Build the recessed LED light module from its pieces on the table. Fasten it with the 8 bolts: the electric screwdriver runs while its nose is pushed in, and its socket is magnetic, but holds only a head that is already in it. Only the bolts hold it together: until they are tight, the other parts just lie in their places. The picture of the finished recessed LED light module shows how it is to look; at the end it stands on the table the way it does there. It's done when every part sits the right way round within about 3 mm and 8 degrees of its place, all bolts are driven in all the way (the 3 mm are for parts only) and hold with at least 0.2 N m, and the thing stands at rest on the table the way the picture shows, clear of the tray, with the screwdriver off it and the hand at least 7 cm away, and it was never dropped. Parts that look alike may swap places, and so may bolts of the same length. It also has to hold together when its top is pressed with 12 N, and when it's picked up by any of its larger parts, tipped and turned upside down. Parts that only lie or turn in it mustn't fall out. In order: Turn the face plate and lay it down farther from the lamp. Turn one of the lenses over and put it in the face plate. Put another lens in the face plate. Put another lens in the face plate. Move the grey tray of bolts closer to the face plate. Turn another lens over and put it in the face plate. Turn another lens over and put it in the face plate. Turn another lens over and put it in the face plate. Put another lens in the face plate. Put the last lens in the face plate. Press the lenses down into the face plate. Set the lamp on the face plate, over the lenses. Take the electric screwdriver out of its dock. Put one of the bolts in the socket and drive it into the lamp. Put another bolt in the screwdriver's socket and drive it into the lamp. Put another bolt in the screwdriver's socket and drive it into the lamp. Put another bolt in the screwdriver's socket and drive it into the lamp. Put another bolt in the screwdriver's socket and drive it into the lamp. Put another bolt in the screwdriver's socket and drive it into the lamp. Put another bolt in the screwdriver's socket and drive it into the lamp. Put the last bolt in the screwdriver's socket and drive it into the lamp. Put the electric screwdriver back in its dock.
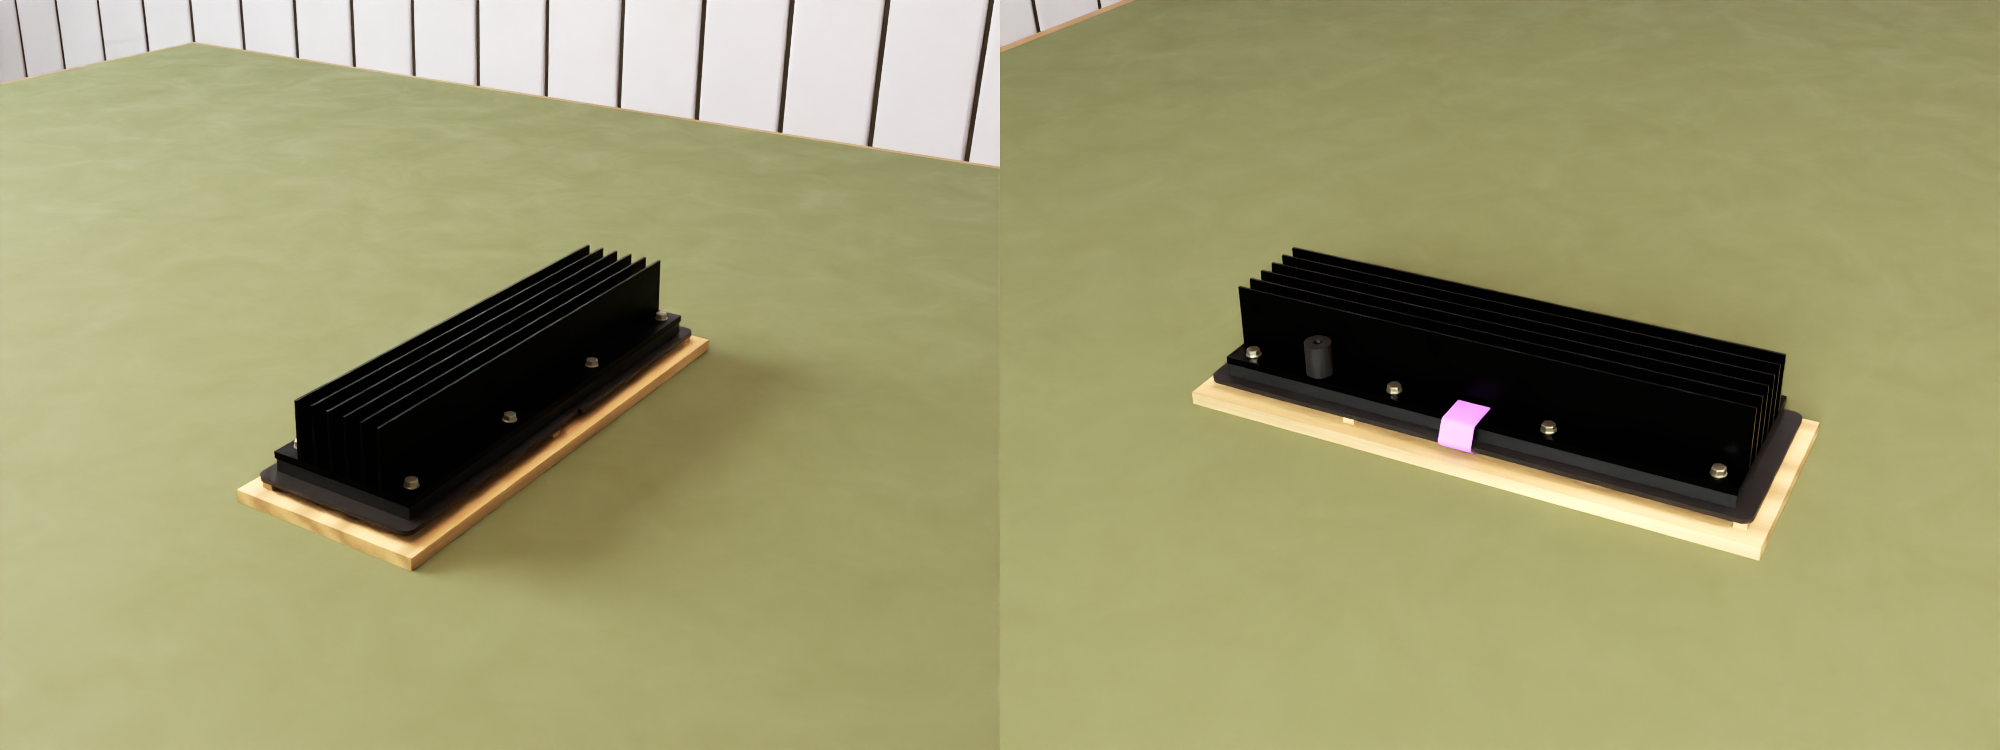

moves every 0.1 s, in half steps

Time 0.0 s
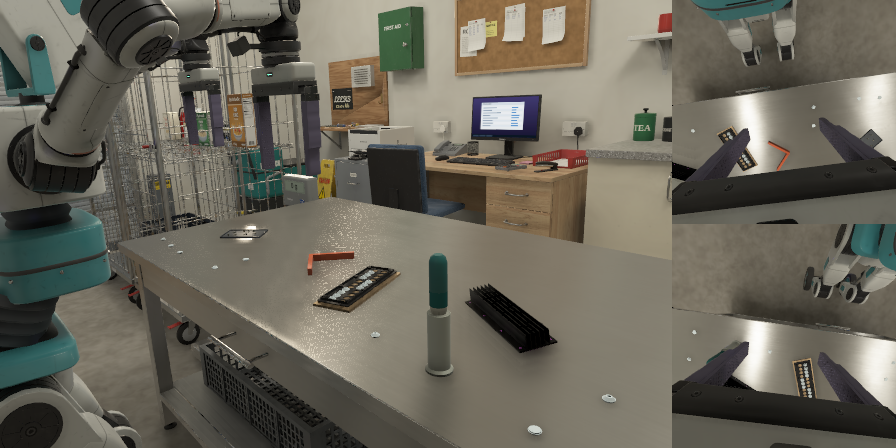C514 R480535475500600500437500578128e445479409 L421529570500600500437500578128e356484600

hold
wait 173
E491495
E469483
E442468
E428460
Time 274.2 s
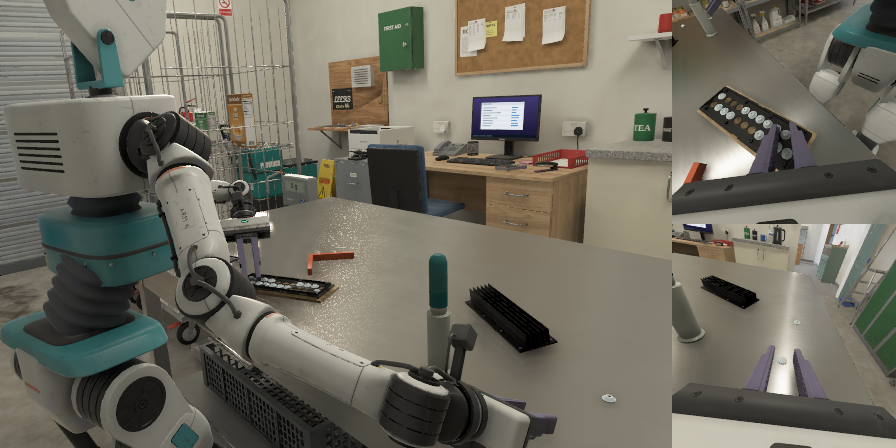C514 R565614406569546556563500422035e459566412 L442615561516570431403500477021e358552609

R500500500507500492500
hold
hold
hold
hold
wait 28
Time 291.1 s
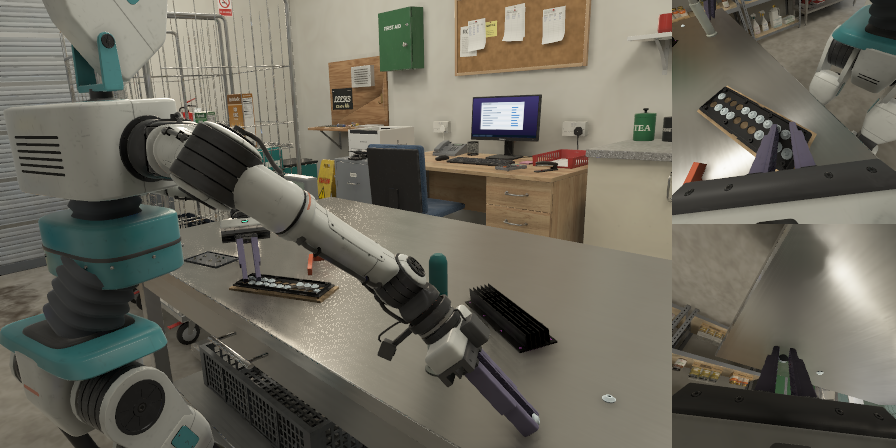C514 R564618407563574476536499593018e467521400 L442615561516570431403500477021e358553610

R500504500
R500504500
R500504500
R500506500
R500508500
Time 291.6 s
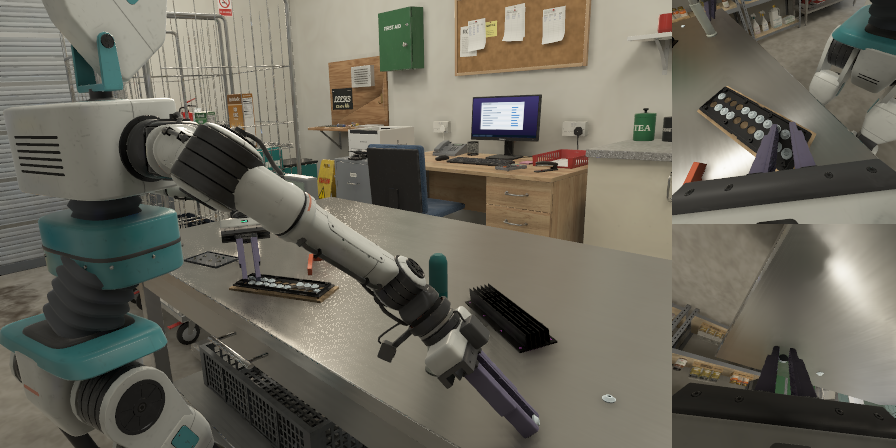C514 R564618407564573476536499593018e467522400 L442615561516570431403500477021e358553610

R500502500
hold
hold
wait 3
R500502500500500500515
R499502498500500500506
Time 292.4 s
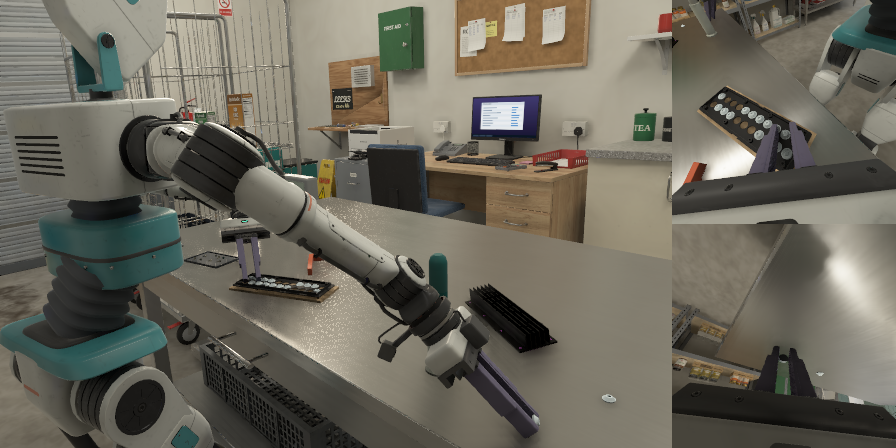C514 R564618407564573476536499593018e467522400 L442615561516570431403500477021e358553610

hold
R499502498
hold
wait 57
R499500498
R500490500
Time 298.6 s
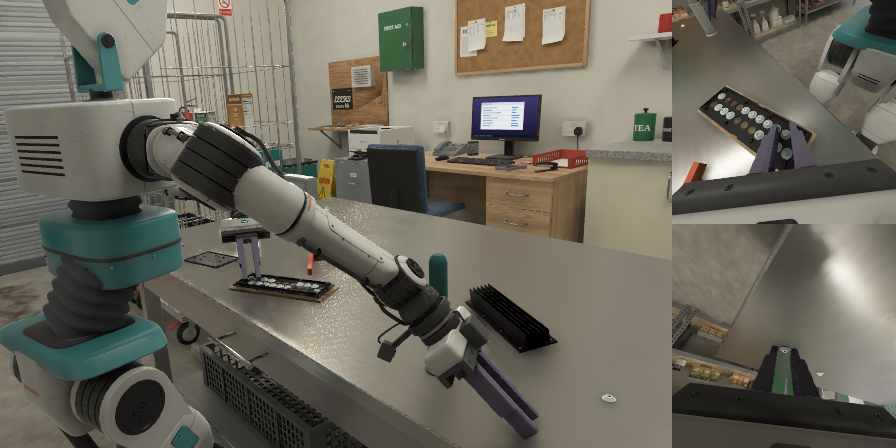C514 R563618407563574476536499593024e467521400 L442615561516570431403500477021e358553610

R500478500
R500462500500504503500
R500450503501508504500
R500442503504516509500
R501434502508526514500e508476507
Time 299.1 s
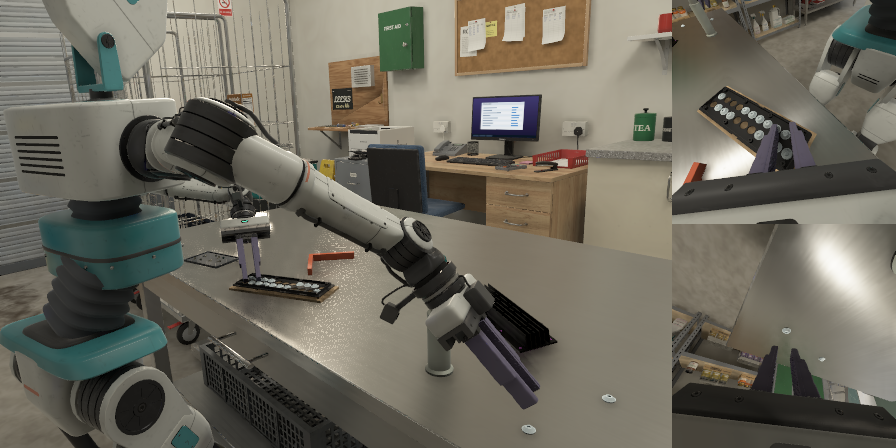C514 R563605407557577472545499589024e466514400 L442615561516570431403500477021e358553610

R502428503510536517500
R501422502512540519500
R501416502513540518500e528500514
R501414502515542516500
R504414505516542515500
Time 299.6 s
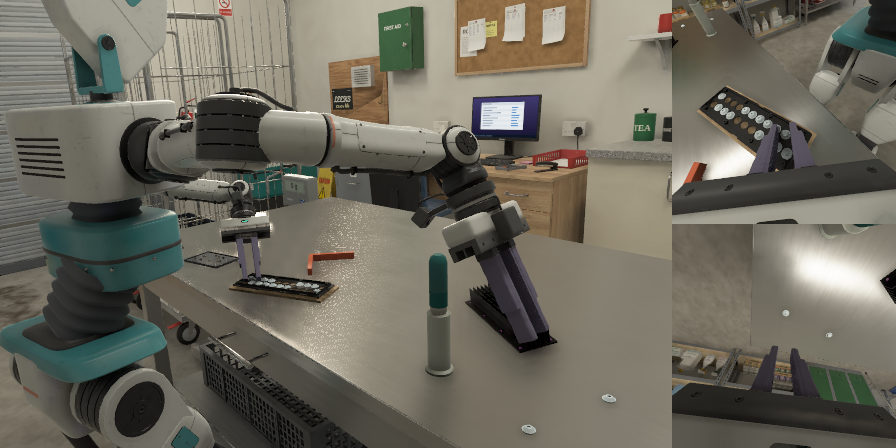C514 R564582408531589467575499566024e472512403 L442615561516570431403500477021e358553610

R505416504516542515500
R504414502518542514500
R500412500521542512512e552514536
R497416500523546511500
R493430500523548508500
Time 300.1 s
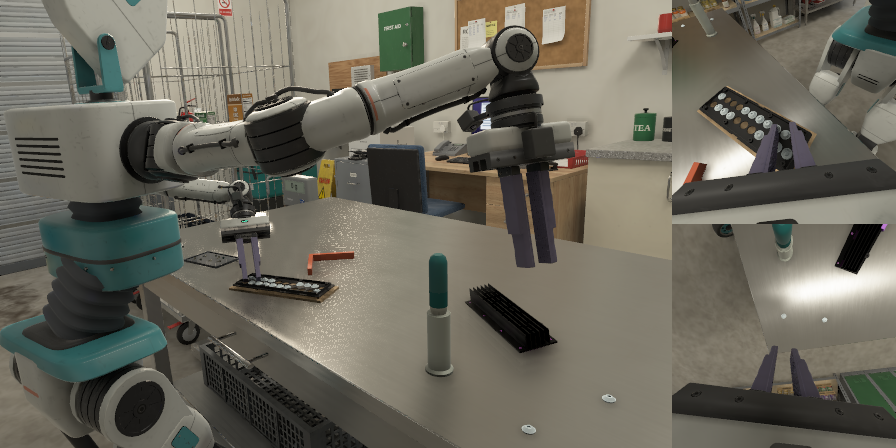C514 R564560409509597478594499535024e486515413 L442615561516570431403500477021e358553610

R483480498525552507500
R479528495526554505500
R487558492524550502500
R498572494523546501500
R502580496523542498500
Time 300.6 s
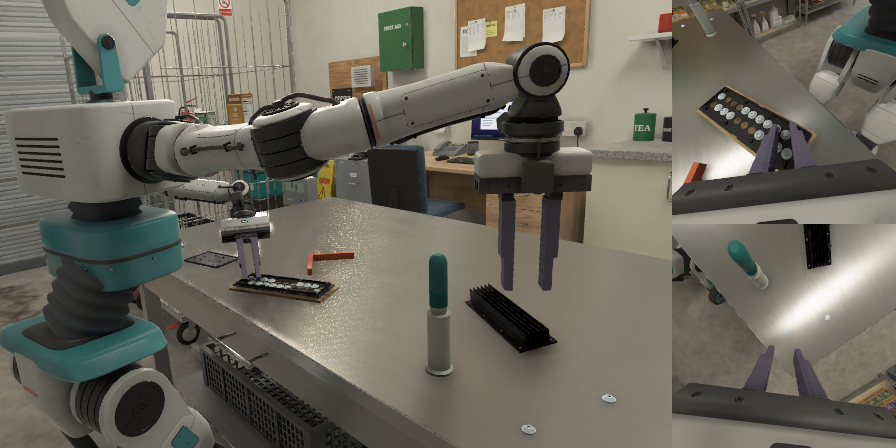C514 R561570409500600503599501484036e488517414 L442615561516570431403500477021e358553610

R503582498522542493500
R502580499521542492500e469522471
R503580500523540491500
R506580498522540489500
R506578495520540487500
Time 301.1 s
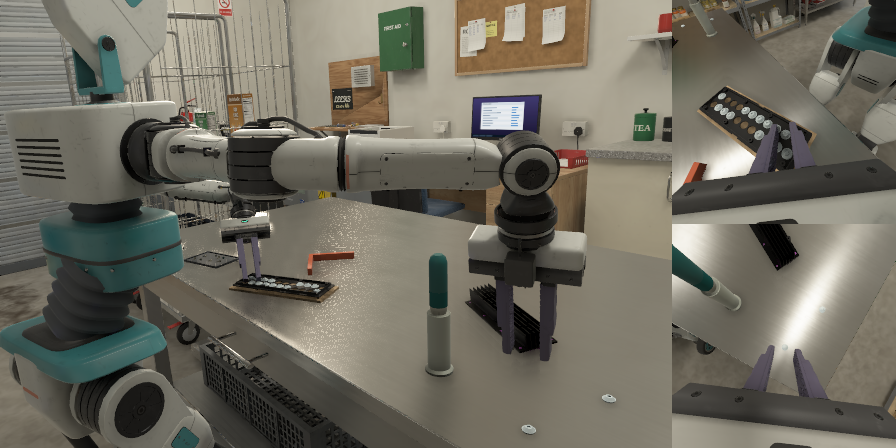C514 R562593408513597522585501447036e480522407 L442615561516570431403500477021e358554610

R504576495519540486500e458534474
R504574495516536485500
R502564499513530488500
R498550497508524491500
R499532498505516494500
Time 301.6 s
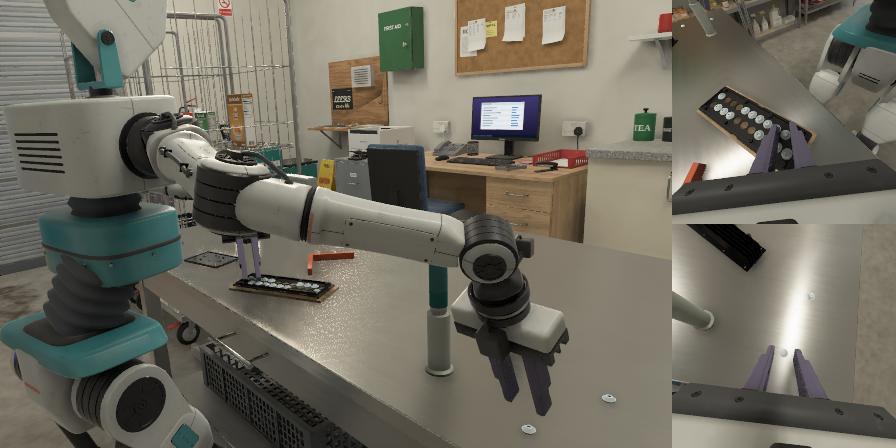C514 R562610408531591527565501424036e470530402 L442615561516570431403500477021e358552610

R499520498504510495500
R500510500
hold
hold
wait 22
R500502500
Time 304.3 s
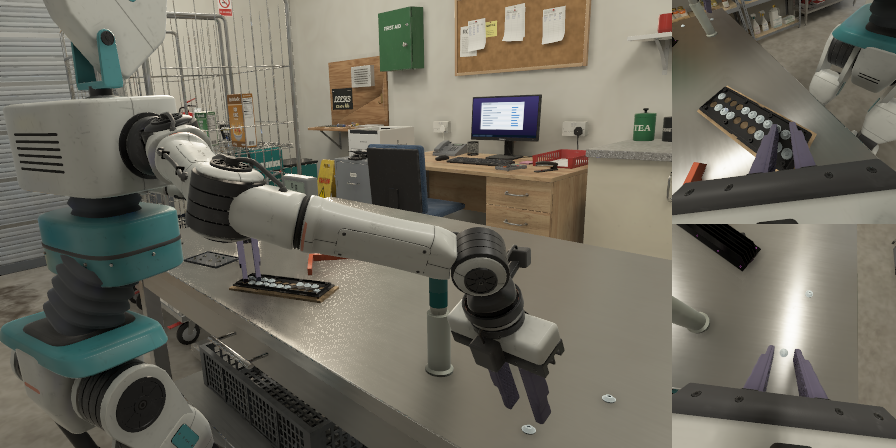C514 R562612408533590528563501422036e468532401 L442615561516570431403500477021e358552610

R503504500
R504508502
R504510502
R505510504
R505508504
